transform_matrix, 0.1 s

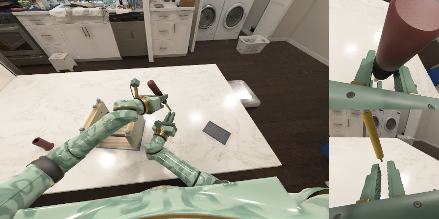R 472 -83 165, 87 -49 -6, -43 -82 38, 12. L 493 -37 288, 67 -62 -41, -50 -78 36, 29. Base. Camera 117 -8 680, 60 -6 -79, -11 -99 0
right matrix: 0.230 -0.435 0.871 0.472 0.304 -0.818 -0.488 -0.083 0.925 0.377 -0.056 0.165; gripper: 0.012
left matrix: 0.545 -0.503 0.670 0.493 0.038 -0.784 -0.620 -0.037 0.837 0.363 -0.409 0.288; gripper: 0.029
base: 0.000 0.000 0.000

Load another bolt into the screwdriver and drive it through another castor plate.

right matrix: 0.266 -0.410 0.872 0.463 0.334 -0.809 -0.483 -0.085 0.904 0.420 -0.078 0.159; gripper: 0.015
left matrix: 0.539 -0.537 0.648 0.487 -0.006 -0.773 -0.635 -0.023 0.842 0.338 -0.420 0.303; gripper: 0.000
